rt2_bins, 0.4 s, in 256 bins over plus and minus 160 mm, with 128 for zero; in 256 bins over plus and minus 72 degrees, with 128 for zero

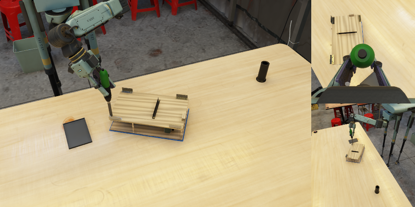R 782 90 986, 33 44 -83, 80 -61 -1, 30. Base. Camera 1669 -11 1713, -69 23 -68, 34 94 -3

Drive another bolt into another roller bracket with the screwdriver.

0 128 127 126 128 128 128 252 128 128 128
